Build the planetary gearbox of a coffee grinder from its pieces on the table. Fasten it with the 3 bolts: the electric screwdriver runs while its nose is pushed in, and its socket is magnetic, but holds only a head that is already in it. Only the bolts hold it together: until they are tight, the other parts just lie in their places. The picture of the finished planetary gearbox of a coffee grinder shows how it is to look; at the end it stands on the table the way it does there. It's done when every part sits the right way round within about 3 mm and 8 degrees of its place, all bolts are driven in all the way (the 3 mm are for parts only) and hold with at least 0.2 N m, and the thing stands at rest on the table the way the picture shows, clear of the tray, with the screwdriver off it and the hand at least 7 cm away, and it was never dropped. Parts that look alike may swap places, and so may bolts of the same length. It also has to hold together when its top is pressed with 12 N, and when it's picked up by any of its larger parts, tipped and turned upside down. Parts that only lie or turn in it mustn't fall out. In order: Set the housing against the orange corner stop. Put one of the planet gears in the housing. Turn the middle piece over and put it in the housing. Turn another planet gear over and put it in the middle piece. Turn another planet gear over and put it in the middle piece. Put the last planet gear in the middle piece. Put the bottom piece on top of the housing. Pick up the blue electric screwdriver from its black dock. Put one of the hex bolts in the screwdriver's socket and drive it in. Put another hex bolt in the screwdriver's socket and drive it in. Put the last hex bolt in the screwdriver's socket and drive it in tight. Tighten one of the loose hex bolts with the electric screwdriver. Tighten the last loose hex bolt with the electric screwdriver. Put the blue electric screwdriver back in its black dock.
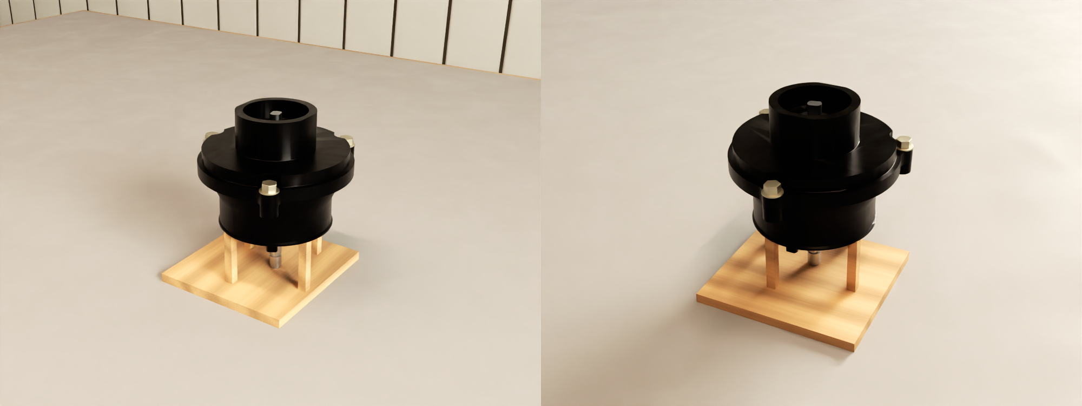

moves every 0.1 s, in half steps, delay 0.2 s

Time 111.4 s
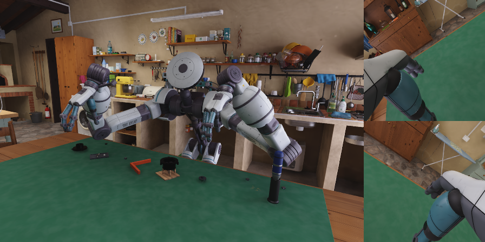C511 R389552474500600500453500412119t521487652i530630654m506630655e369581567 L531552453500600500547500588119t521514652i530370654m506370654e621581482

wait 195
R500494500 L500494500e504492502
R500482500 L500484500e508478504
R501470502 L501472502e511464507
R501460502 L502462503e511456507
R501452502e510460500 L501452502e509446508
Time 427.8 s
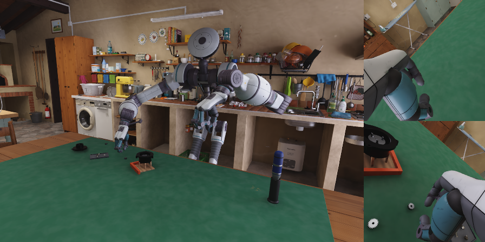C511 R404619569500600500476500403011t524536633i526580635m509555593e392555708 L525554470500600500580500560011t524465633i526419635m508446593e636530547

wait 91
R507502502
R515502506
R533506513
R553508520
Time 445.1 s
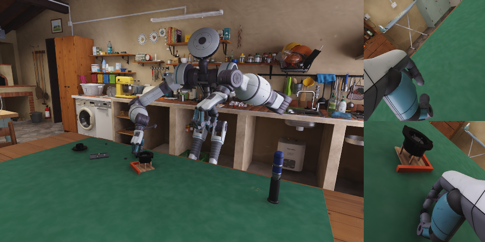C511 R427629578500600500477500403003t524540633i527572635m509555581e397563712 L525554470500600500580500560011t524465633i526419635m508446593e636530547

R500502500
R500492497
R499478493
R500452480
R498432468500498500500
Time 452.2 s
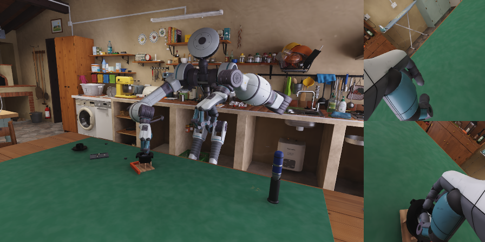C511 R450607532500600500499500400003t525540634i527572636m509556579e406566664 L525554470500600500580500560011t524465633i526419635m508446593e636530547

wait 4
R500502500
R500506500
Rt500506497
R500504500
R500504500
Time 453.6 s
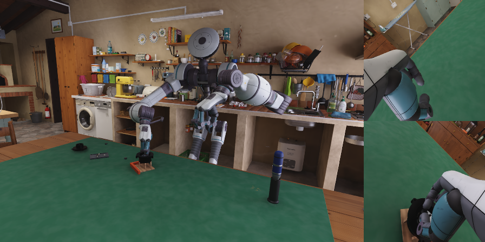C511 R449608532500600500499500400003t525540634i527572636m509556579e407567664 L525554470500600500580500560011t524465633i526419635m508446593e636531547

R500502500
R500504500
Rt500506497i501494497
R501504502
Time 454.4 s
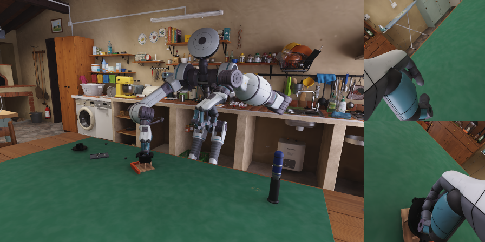C511 R450609532500600500499500400000t525546631i528565633m509556579e407567665 L525554470500600500580500560011t524465633i526419635m508446593e636531547

Ri500498500
Ri500497500
Rt500503499
hold
Rt501504499i501496499
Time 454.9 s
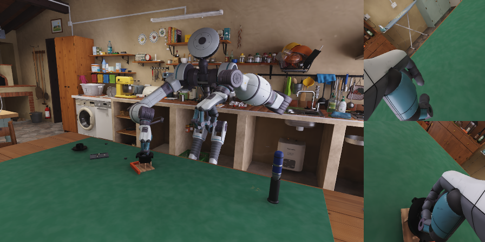C511 R450609532500600500499500400000t524548632i528564634m509556579e407567665 L525554470500600500580500560011t524465633i526419635m508446593e636530547

hold
hold
Rt500505498i500496498
hold
hold
Ri501496498
Rt501505498
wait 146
R500498500t502511495i502491494m500499502
R500496500t503517491i503485490
R500490500t503520489i502482488m500500501
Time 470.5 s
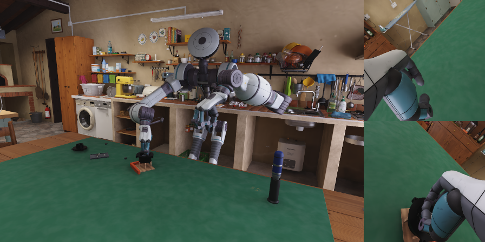C511 R450609532500600500499500400000t524549633i528564635m509556579e407567665 L525554470500600500580500560011t524465633i526419635m508446593e636530547

R500486500m500500499
R499478498t504515491i502485490m500500501
R496470498t503509496i501493495m500499506
R487468493t501499500i499503500m500498510
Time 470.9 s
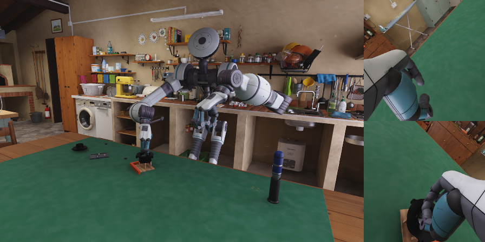C511 R450607532500600500499500400000t523551632i529563635m509556580e407567664 L525554470500600500580500560011t524465633i526419635m508446593e636530547

R471472485t501493501i498510501m499499511
R448482475t501489502i498512501
R426488464t501488502i498512500
R418492460t500492500i499507500
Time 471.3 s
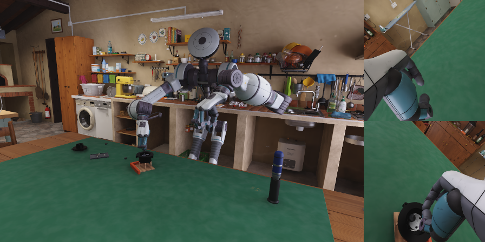C511 R445601530500600500499500400000t524547632i527569635m509554591e405564663 L525554470500600500580500560011t524465633i526419635m508446593e636530547

R424496460
R441498470
R460496478
R479498489e497488492
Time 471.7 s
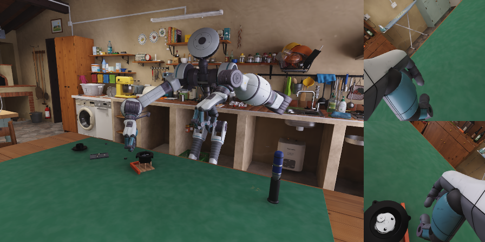C511 R429600522500600500499500400008t524538633i526578635m508554592e404560659 L525554470500600500580500560011t524465633i526419635m508446593e636530547

hold
hold
hold
hold
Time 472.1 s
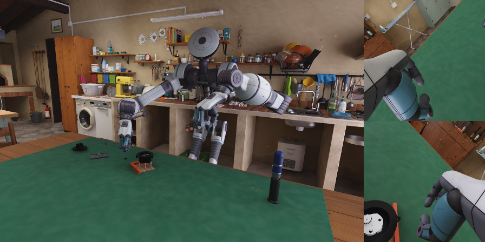C511 R425599520500600500499500400008t524538633i526578635m508554592e404558657 L525554470500600500580500560011t524465633i526419635m508446593e636530547

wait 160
R495500504
R487500510
R473502521
R457504533500498500500
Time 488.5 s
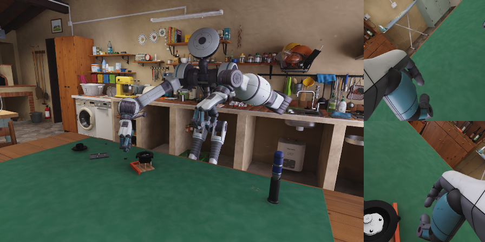C511 R425599520500600500499500400008t524538633i526578635m508554592e404558658 L525554470500600500580500560011t524465633i526419635m508446593e636530547

R443510544t500498500i500502500
R435520550
R433534554502498499500
R432542553
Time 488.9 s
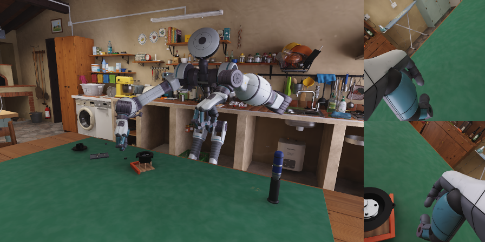C511 R416600527499600500500500400009t524537633i526579635m508554592e400557665 L525554470500600500580500560011t524465633i526419635m508446593e636530547

R434550552500498500500e482498555
R437554549
R443552547500498500500
R448544540
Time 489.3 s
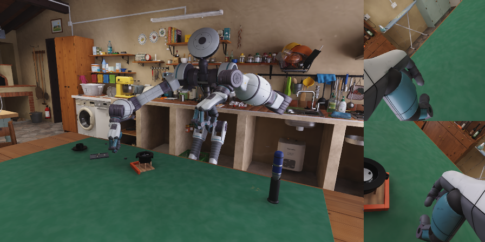C511 R404607537500600500501500400011t524536633i526580635m508554592e396557677 L525554470500600500580500560011t524465633i526419635m508446593e636530547

R459532532
R472522522
R487512513
hold
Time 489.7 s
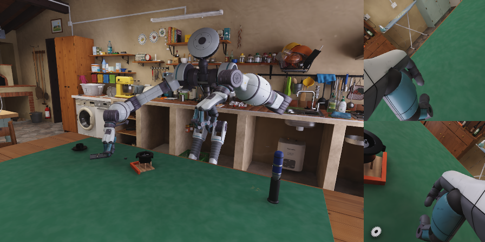C511 R391618547500600500502500400011t524536633i526580635m508554592e394558686 L525554470500600500580500560011t524465633i526419635m508446593e636531547

R500500500
hold
hold
hold
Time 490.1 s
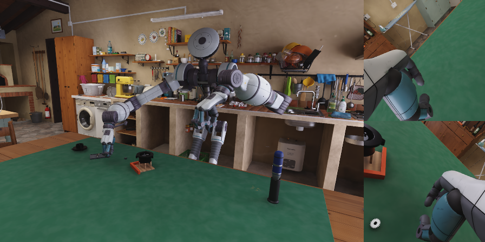C511 R389620549500600500502500400011t524536633i526580635m508554592e394558687 L525554470500600500580500560011t524465633i526419635m508446593e636530547

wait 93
R504500502
R512502509
R526504520
R542506531
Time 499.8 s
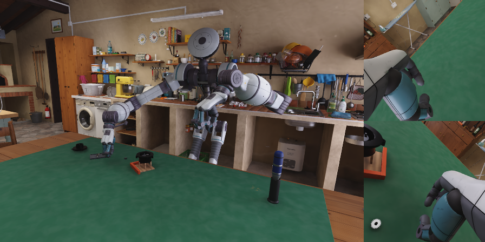C511 R390620549500600500502500400011t524536633i526580635m508554592e394558687 L525554470500600500580500560011t524465633i526419635m508446593e636530547

R557508541
R565512548500498500500
R560516545e496500541
R547520534
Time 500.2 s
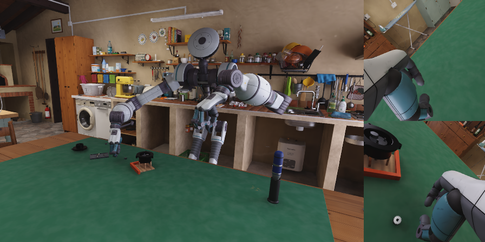C511 R398621554499600500502500400011t524536633i526580635m508554592e394559694 L525554470500600500580500560011t524465633i526419635m508446593e636531547

R530524522
R516526511
R507524502
R502516499
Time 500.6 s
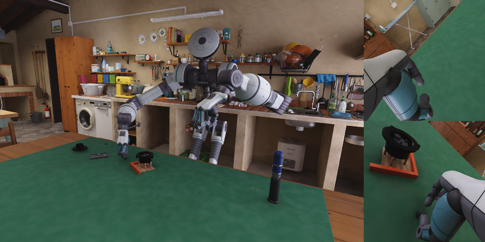C511 R409626562499600500503500400011t524536633i526580635m508554592e394560701 L525554470500600500580500560011t524465633i526419635m508446593e636531547

R499510498
hold
R498502501
hold
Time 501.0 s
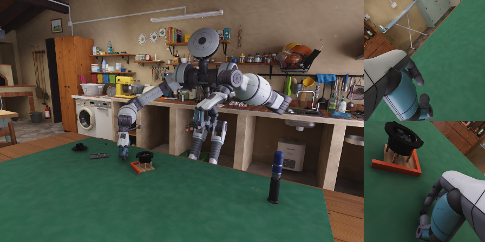C511 R409629562500600500503500400011t524536633i526580635m508554592e395561701 L525554470500600500580500560011t524465633i526419635m508446593e636531547

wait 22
R500502500
hold
R501504502
hold
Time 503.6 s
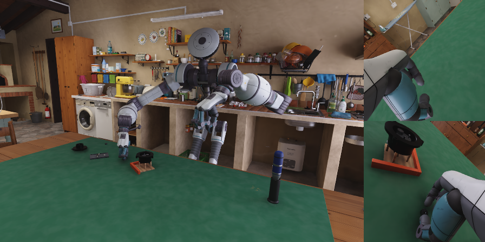C511 R409629562499600500503500400011t524536633i526580635m508554592e395561701 L525554470500600500580500560011t524465633i526419635m508446593e636531547

R500504500
hold
R500504500
R500504500
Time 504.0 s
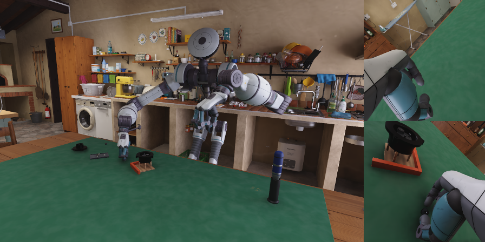C511 R409630563499600500503500400011t524536633i526580635m508554592e395562701 L525554470500600500580500560011t524465633i526419635m508446593e636531547

R500504500
R500500500
Ri499501501
hold
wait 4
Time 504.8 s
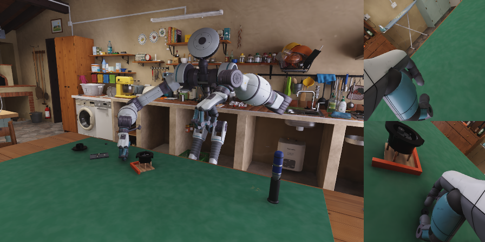C511 R409630562500600500503500400011t524536633i526581635m508554592e395562701 L525554470500600500580500560011t524465633i526419635m508446593e636531547

Ri499501500
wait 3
R500500500t500503500i500497500
R500498500t500505500i500495500
R500496500
Ri500495500
Ri500495500
Rt500501500i500495500
Rt500498501i500499500
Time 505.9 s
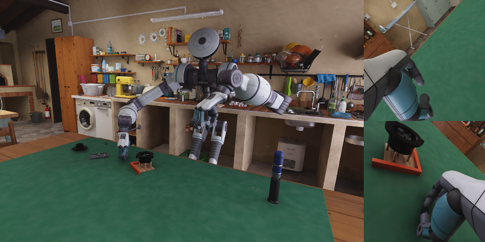C511 R409629562499600500503500400004t524540633i526576635m508554592e395562701 L525554470500600500580500560011t524465633i526419635m508446593e636531547

Rt500500499i500499499
Rt501502499i501498498m501500497
Rm501500496
Rt501503499i501496499
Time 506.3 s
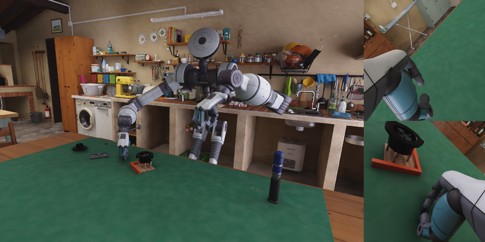C511 R409629562499600500503500400004t524540633i527573636m508554592e395561701 L525554470500600500580500560011t524465633i526419635m508446593e636531547

Rm500500496
Ri500497499m500500496
Rt500504499i500497499
Rt500505498i500496498m500500497
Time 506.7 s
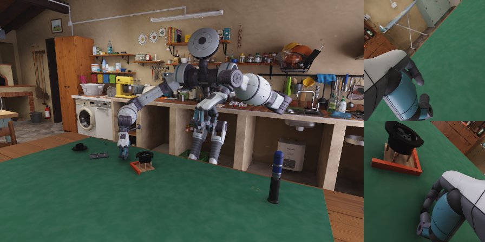C511 R409629562500600500503500400003t524540633i527573635m509554588e395561701 L525554470500600500580500560011t524465633i526419635m508446593e636531547

Ri501495498m500500497
Rt501506498m500500496
hold
Rm500501497
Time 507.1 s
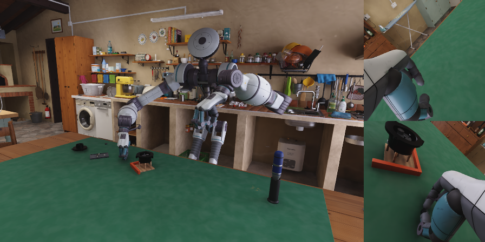C511 R409629562500600500503500400003t524540633i527573635m509554583e395561701 L525554470500600500580500560011t524465633i526419635m508446593e636531547

hold
Rm500501498
hold
Rm500501499
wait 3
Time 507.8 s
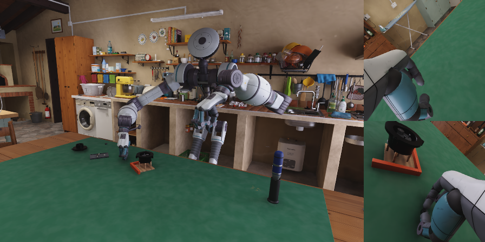C511 R409629563500600500503500400003t524541633i527573635m509556579e395561701 L525554470500600500580500560011t524465633i526419635m508446593e636531547

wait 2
R500500500
R500488500 L494498502501500504500
R500472500 L487494503503502510500
R500448500 L481490505506504518500
R502432499 L473488508508504524500
R505418494502502496500 L467486510510506530500
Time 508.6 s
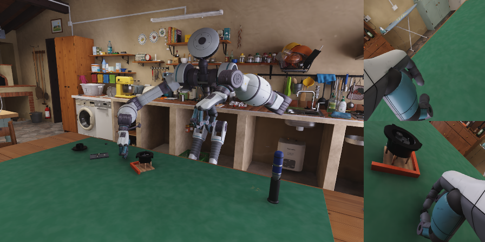C511 R409625563499600500503500400003t524541633i527573636m509556579e395561701 L523553470495600502581503559011t524465633i526419635m508446593e636531547

R507416487503506490500 L463486508511506534500
R507424477502510483500 L462486507511506537500
R512438470504512476500 L461488508513506536500
R516446462506516472500 L459486509513506536500
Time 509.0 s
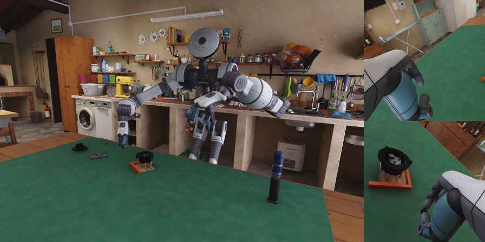C511 R410608561504600500500500400003t524541633i527573636m509556579e392556700 L515549473474596510581516556011t524465633i526419635m508446593e635536548

R518450458507520469500 L457486510511506537500
R518452458505520468500e504498456 L460488511511506537500
R518452458504518469500 L460488511511506534500
R518450458504518469500 L459488509511506534500
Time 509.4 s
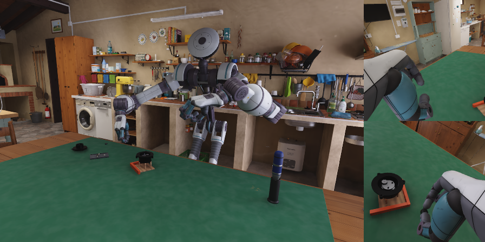C511 R415597553525597502488505401003t524541633i527573636m509556579e392556692 L505546475451585519577533554011t524465633i526419635m508446593e632544550

R521452458505520468500 L457490510511506537500e464550513
R518452458507520469500 L457492510511506537500
R519456460505518471500 L457490510513506536500
R519454460504520469500 L455490510513506536500
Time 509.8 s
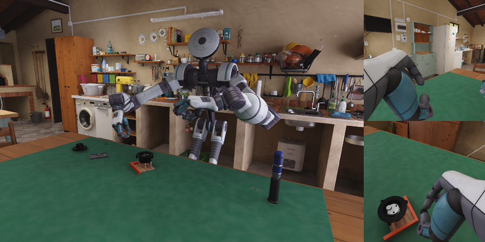C511 R420586544547588500476513404003t524541633i527573636m509556579e394556683 L496542478432568529570547554011t524465633i526419635m508446593e626554552

R521452458504520469500 L455490510513506536500
R522452457505520468500 L456490512511508534500
R521454458505520468500 L456492512511508534500
R521452461504520469500 L455490510511506537500
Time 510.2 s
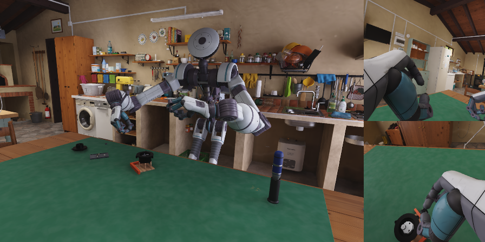C511 R425575535565576495467523409003t524541633i527573636m509556579e396557674 L486539480419546537559558556011t524465633i526419635m508446593e614565556

R521456461504520469500 L451490512511506537500
R521454461504520469500 L450490514511506534500e418538525
R522454460505520468500 L448490515512506531500
R522454460504520469500 L443492519509504528500
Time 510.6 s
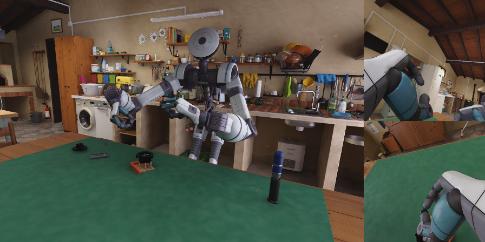C511 R429566527578561488461534414003t524541633i527573636m509556579e400558667 L478536482413524543547566558011t524465633i526419635m508446593e598575561

R523456462504518469500 L434496526507504522500
R523456462504520469500e512500473 L431496531505502514500
R524454459505520468500 L436498532
R525454460504520469500 L454500526e478504507
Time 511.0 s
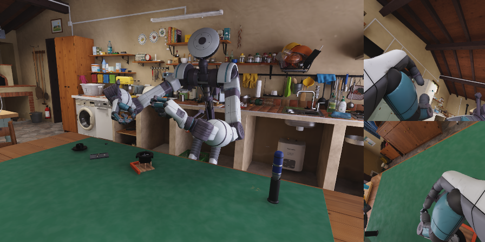C511 R435554517589539477459548422003t524541633i527573636m509556579e403559660 L464533487412501548535571562011t524465633i526419635m508446593e581581566

R526458462505520471500 L471500518
R528456461505520471500 L488500507
R525454460504520469500
R523460464505518471500 L500500500
